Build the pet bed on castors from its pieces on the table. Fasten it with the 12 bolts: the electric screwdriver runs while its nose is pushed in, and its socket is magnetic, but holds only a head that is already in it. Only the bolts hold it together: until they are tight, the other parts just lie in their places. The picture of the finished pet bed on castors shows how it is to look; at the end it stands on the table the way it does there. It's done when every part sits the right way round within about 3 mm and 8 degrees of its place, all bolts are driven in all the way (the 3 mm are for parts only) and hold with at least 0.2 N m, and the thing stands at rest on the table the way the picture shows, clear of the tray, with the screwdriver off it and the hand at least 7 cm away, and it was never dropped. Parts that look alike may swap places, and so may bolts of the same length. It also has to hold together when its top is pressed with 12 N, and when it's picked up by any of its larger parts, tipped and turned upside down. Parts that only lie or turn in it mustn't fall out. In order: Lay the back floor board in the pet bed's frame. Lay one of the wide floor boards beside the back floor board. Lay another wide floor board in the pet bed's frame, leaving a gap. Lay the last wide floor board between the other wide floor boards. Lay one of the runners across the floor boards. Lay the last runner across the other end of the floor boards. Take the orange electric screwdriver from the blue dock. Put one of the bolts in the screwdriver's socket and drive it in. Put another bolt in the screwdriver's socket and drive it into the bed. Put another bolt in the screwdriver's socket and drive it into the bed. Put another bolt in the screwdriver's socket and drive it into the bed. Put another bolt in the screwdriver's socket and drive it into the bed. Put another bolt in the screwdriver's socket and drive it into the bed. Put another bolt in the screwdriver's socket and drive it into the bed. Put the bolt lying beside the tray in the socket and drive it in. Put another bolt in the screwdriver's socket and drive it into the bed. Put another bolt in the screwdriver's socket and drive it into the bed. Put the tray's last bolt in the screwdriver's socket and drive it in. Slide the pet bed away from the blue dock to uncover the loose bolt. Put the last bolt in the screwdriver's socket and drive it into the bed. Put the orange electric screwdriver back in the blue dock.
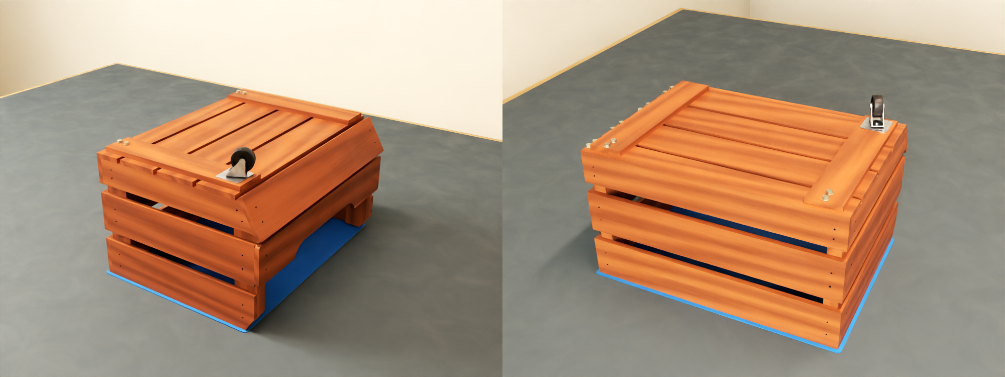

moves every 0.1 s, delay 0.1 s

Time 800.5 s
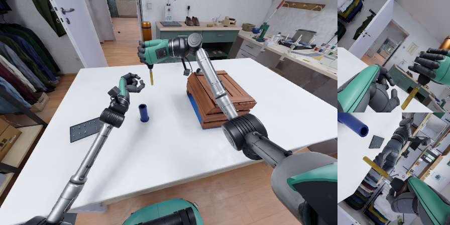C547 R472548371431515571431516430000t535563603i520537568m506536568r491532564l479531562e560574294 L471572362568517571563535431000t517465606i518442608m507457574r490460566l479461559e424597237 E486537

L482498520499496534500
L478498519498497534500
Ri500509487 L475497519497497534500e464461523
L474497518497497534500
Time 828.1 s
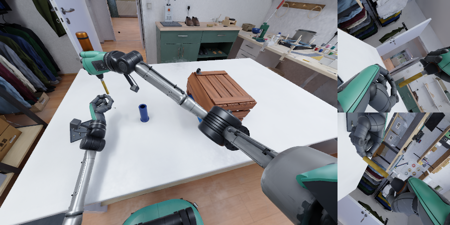C547 R427554362453513587414516451000t535563603i520537568m506535568r491532564l478530562e540569296 L435588348551480584585499448000t518459607i520450608m507455563r490457556l478458551e442607213 E486537

L500502500t501491495i501508495
hold
Lt501492495i501507495
Lm500501501
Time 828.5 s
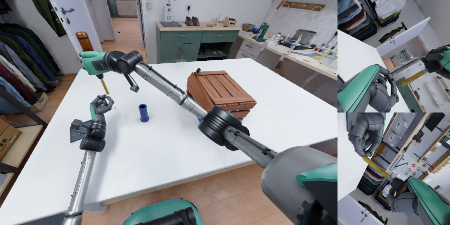C547 R427554362453513587414516451000t535563603i520537568m506535568r491532564l478530562e540569296 L435589349551481584585500448000t518459607i520450608m507455563r490457556l478458551e442607213 E486537

Rr498511488
Lt501492495
hold
hold
hold
hold
hold
hold
Rm499511491
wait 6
Rm500511491r499511488
hold
hold
hold
hold
hold
Ri501508487
hold
hold
hold
Rm500510490
hold
hold
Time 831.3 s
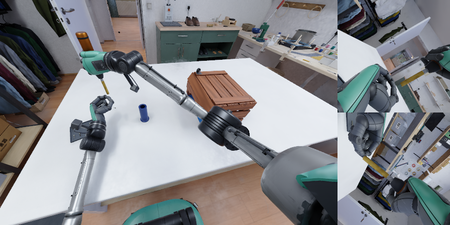C547 R427554362453513587414516451000t535563603i520537568m506536568r491532564l478530562e540569296 L435589349551481584585500448000t518459607i519450608m507456564r490457556l478458551e442607213 E486537

Rr498511488
hold
Rm499511491
hold
hold
hold
hold
Ri500508487
hold
hold
hold
hold
hold
hold
hold
hold
hold
Rm500510490r499511488
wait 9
Rm499511491 Lt501493496i501506496m500499499
Rr498511488 L500501499t501492495i501507495
L499503498
L498505496t501495496i501504497m500501502r500501501l501501501
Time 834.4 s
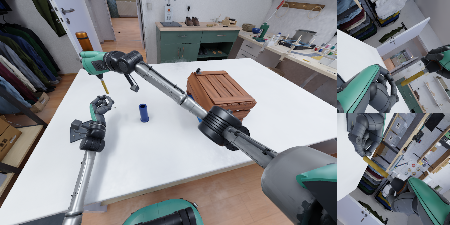C547 R427554362453513587414516451000t535563603i520537568m505536568r491532564l478531562e540569296 L434590348551481584585500448000t518458606i522450607m507455563r490457556l478458551e443607213 E486537

L497507494t500498499i498501499m499501506r500502505l500501503
L498507495t499506500i496493500m499501510r500501506l501503505
L498505496i497492501m500499507r500501504l501502506
L499502498m500500506r500500502l500501505
